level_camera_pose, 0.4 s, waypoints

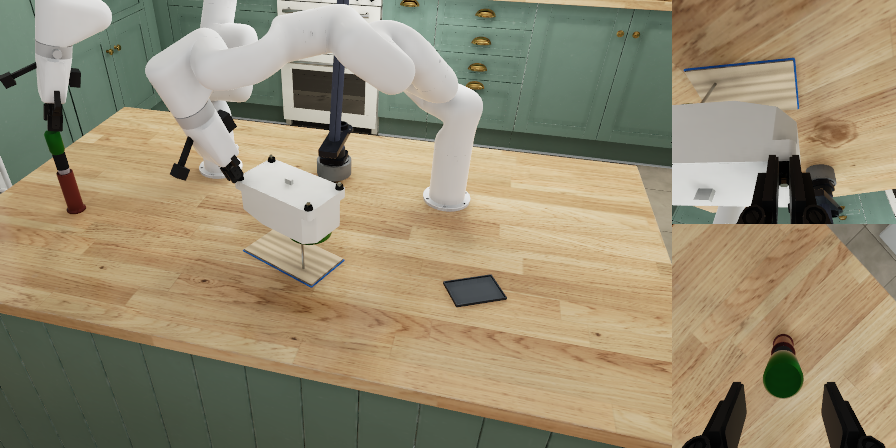R -675 556 1229, -24 96 -14, -51 0 86, 58. L -224 588 1031, 30 92 23, -70 5 71, 8. Camera 815, 0 58 82, 100 0 0
R331639557476596486449500586058 L444647508530592523430505571008

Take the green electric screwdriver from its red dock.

L444647508531592524430505571006
